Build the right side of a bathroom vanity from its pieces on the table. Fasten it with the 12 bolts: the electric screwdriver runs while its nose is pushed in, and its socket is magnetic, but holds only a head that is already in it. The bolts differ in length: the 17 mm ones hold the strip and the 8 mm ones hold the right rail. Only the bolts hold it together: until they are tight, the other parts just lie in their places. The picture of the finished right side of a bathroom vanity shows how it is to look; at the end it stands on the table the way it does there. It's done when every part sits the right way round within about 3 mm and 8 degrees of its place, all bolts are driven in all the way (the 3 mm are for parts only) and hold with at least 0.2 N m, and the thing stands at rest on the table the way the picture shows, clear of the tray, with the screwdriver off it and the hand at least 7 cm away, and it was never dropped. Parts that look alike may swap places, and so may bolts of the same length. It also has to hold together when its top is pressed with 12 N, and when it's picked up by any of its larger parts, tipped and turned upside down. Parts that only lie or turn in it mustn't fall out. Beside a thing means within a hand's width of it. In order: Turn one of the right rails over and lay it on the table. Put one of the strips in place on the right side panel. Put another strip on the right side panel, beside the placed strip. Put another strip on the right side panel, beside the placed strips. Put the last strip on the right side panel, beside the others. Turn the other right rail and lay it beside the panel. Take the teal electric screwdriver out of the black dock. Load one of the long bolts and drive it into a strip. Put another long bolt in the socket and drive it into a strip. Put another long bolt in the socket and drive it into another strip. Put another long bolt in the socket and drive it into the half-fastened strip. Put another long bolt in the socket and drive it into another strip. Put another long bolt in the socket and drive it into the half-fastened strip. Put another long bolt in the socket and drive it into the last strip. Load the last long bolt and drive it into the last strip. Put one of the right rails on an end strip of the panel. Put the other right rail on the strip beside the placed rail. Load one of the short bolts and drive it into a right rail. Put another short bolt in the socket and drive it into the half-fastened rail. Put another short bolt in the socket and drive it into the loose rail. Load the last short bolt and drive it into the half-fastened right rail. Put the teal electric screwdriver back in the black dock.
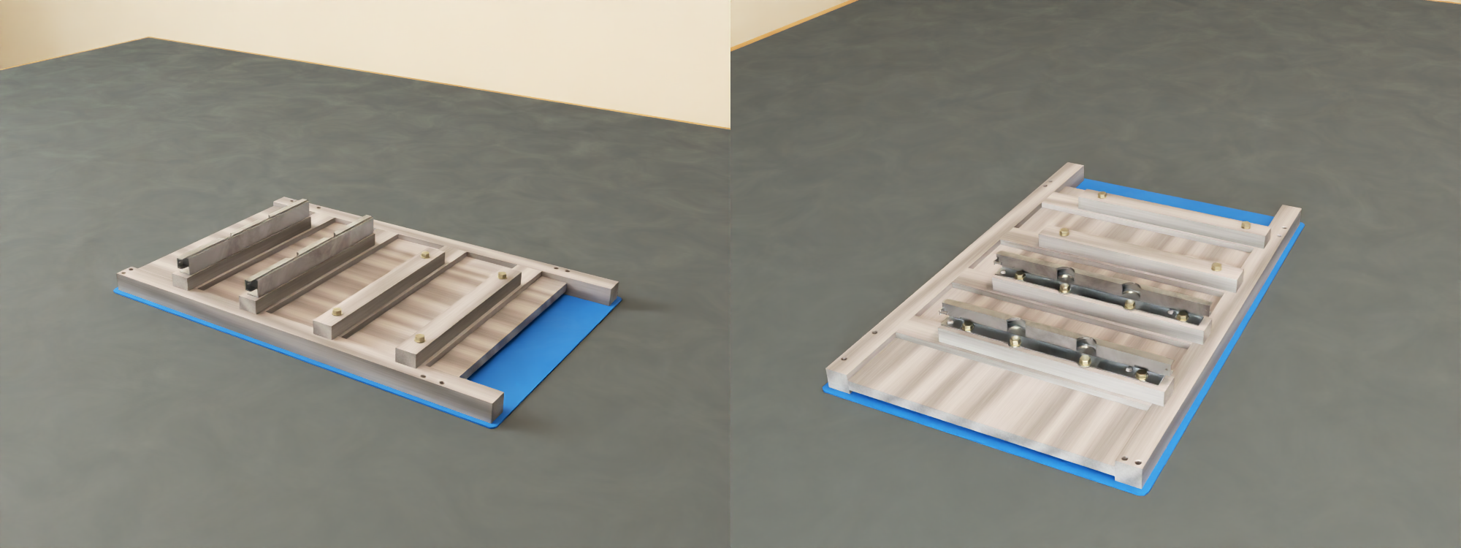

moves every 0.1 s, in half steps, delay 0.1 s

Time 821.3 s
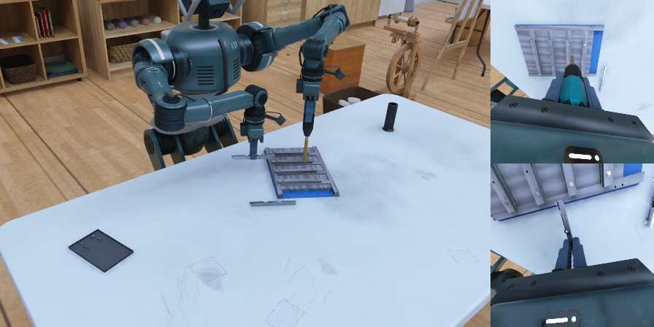C530 R511688582500600500510500401006e453628534 L552649577500600500487500401033e577588649

R577486570 L590490565
R575494569 L589492566e523514580
R573500570 L586496565
R569510564 L585496563
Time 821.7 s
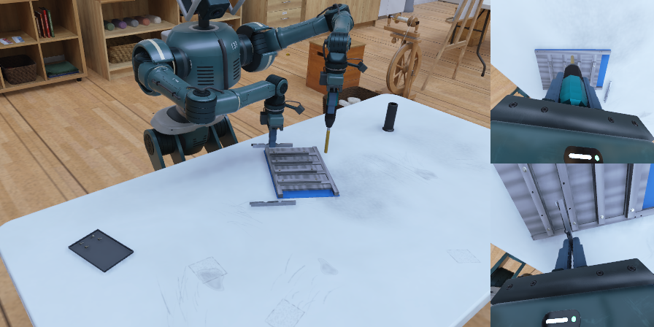C530 R529685599500600500510501401006e477628549 L574648593500600500487500401033e584593670

R561518554 L586496565
R548528541 L588496564e505518562
R532536525 L587498562
R513536511 L578498556
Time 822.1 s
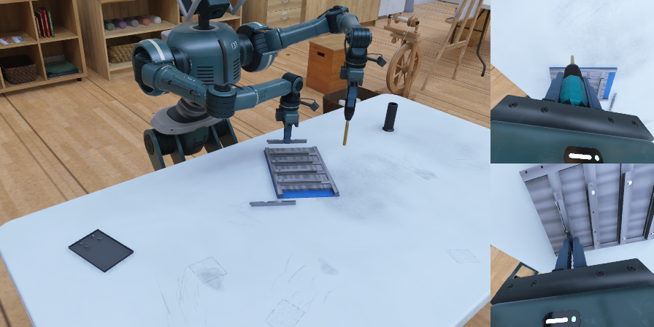C530 R540689609500600501510501401006e485630559 L590647605500600500487500401033e586596680

R504530502 L563500546
R500522500499500498500 L544500534
R500514500 L525500518
L510498505
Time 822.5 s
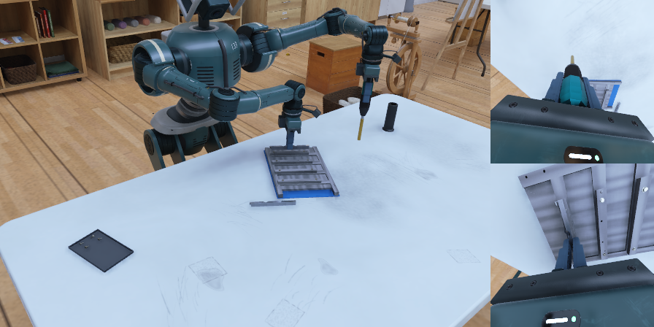C530 R542695610500600500510500401006e486633561 L604648615500600500487500401033e586600688

hold
hold
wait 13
R500502500
R499504498
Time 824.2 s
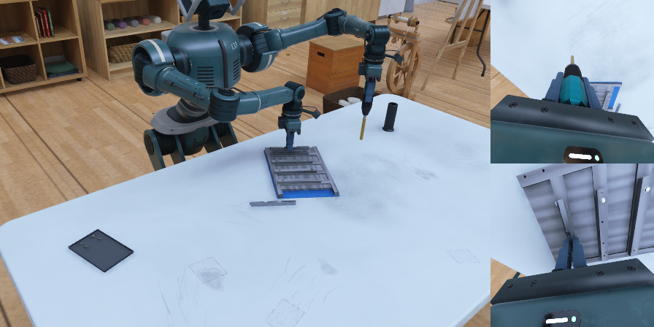C530 R542696610501600500510500401006e486634561 L606648616500600501487501401033e586601688

R499506498
R499506498
R500506500
R500506500
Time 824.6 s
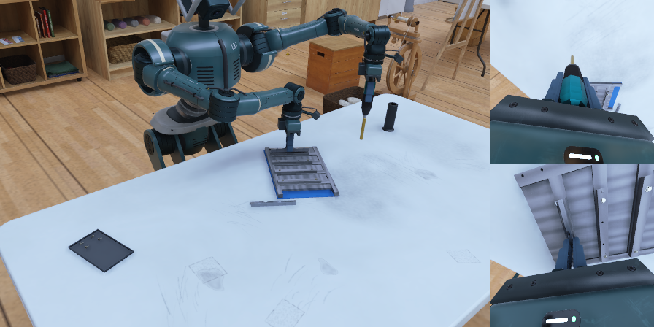C530 R542697610501600500510500401006e486634561 L606648616500600501487501401033e586601688

R500508500
hold
hold
L501498502
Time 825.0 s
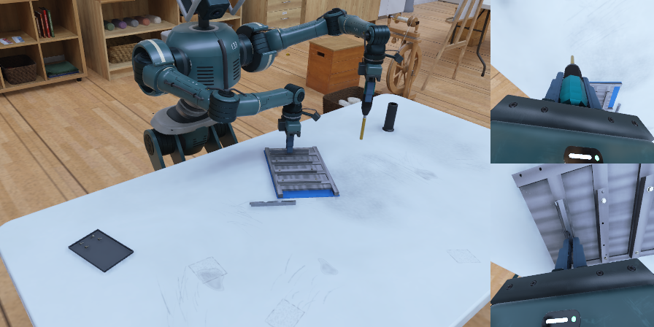C530 R542698610501600500510500401006e486635561 L606648616500600501487501401033e586601688

hold
hold
hold
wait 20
R500504500500500500515
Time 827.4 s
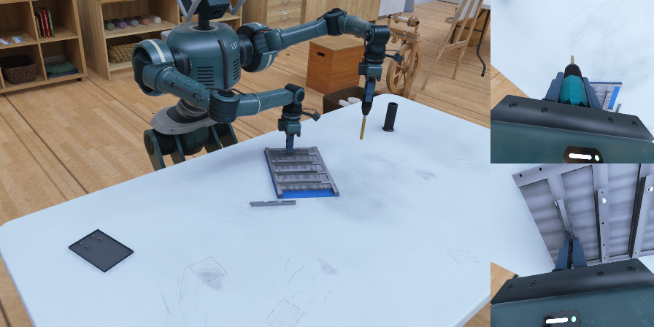C530 R542698610501600500510500401006e486635561 L606648616500600501487501401033e586601688

R500504500500500500509
hold
hold
hold
R498490501
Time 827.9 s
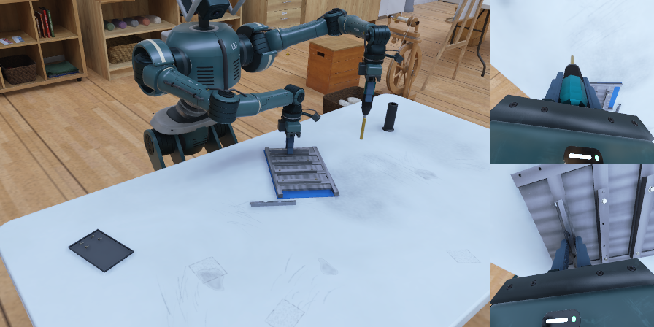C530 R542698610501600500510500401015e486635561 L606648616500600501487501401033e586601688

R497478499500500500507
R498466492
R496458481
R489462455
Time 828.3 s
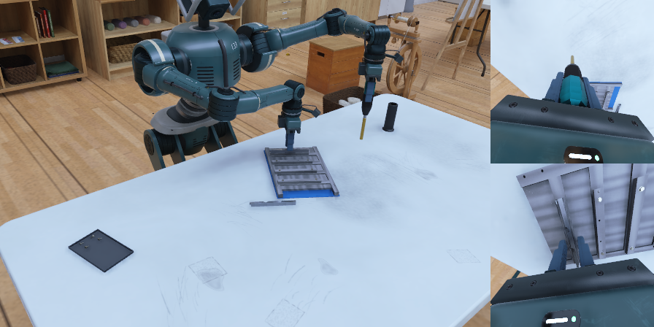C530 R542693609501600500510500401022e485633560 L606648616500600501487501401033e586601688

R482472424
R479480403
R479484396
R477486392
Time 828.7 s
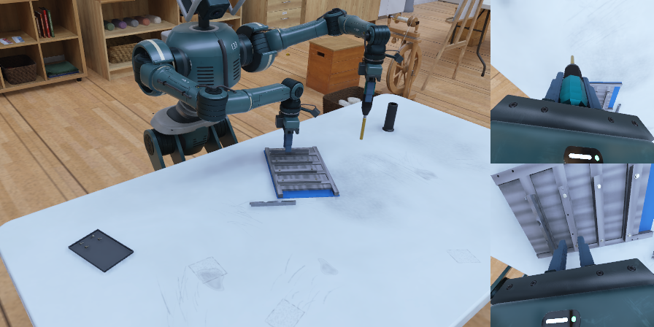C530 R538687592501600500510500401022e478629551 L606648616500600500487501401033e586601688

R473492390
R470500392
R468506393
R470510392
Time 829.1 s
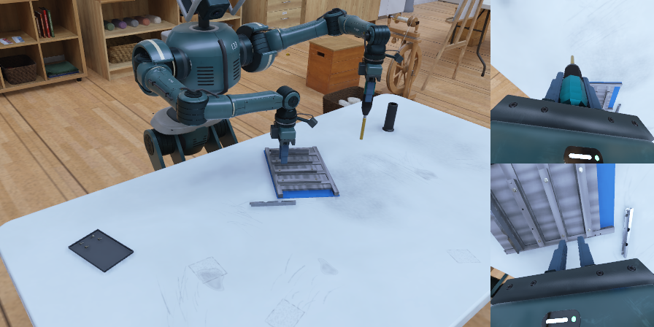C530 R533686569501600500510500401022e465627540 L606648616500600500487501401033e586601688

R471514389
R471518394
R472522403
R480530424
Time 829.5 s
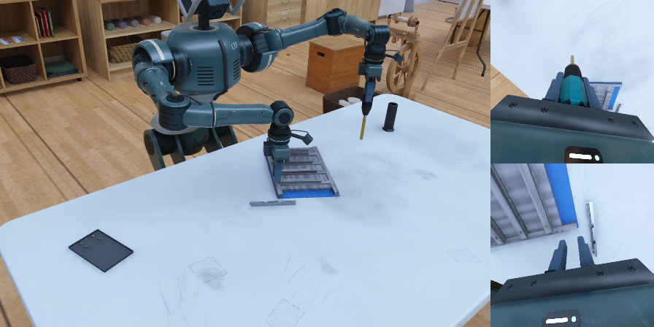C530 R525690544501600500510500401022e451629533 L606648616500600500487501401033e586601688

R489540446
R494540471
R497534488
R498522497
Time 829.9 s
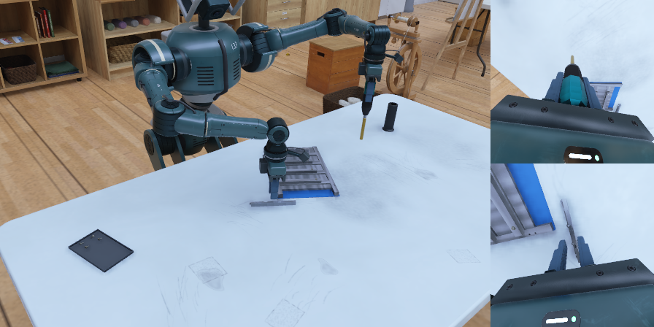C530 R524697536501600500510500401022e449632533 L606648616500600501487501401033e586601688

R500514500
R503504501500500500500
hold
hold
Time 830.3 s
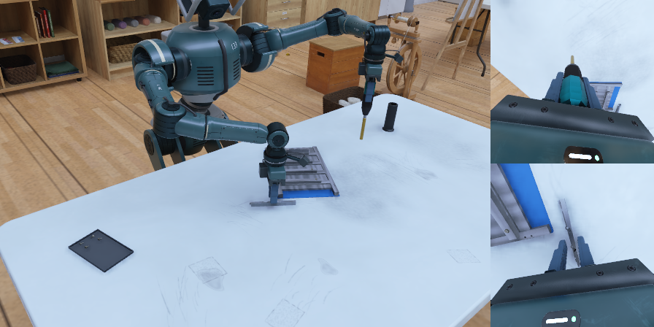C530 R524700536500600500510500401022e450633533 L606648616500600501487501401033e586601688

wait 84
R500502500
R500512500
R500518500
R500518500
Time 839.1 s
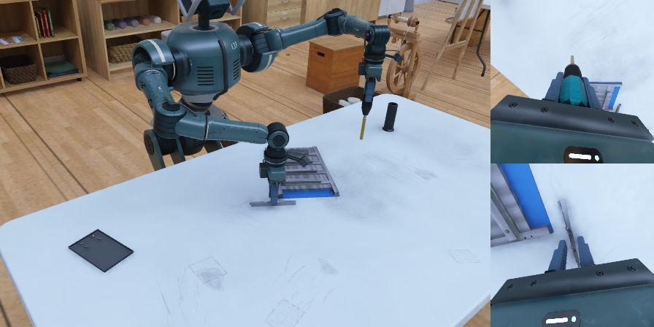C530 R524701536501600500510500401022e450634533 L606648616500600501487501401033e586601688

R500514500
R499510498
hold
hold
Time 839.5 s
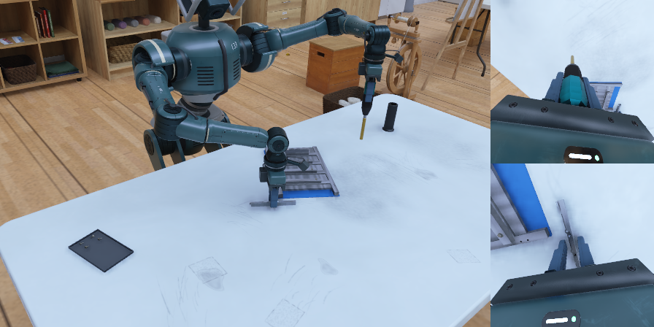C530 R524704536500600500511500401022e450635534 L606648616500600501487501401033e586601688

R500500500500500500478
hold
hold
hold
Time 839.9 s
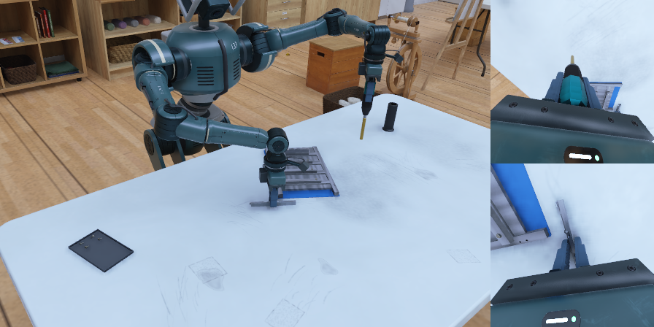C530 R524704536500600500511500401006e450635534 L606648616500600501487501401033e586601688

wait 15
R500496500
R500488500
R501472502
R501454502
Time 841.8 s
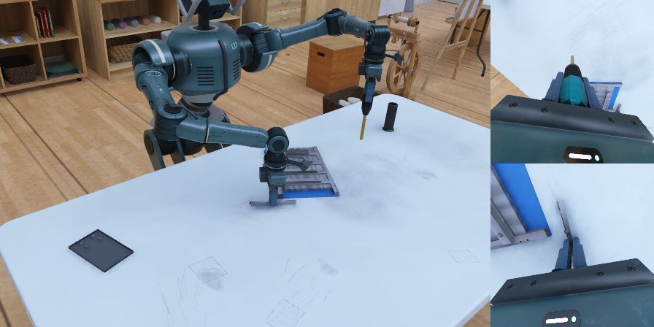C530 R524703536500600500511500401006e450635534 L606648616500600501487501401033e586601688

R503446510
R510448532
R516458558
R525464581
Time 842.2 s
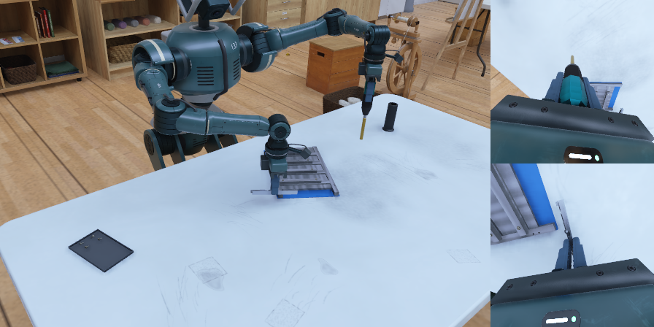C530 R525693539501600500510500401006e451630533 L606648616500600501487501401033e586601688

R532472595
R535476600
R535482600
R536488602
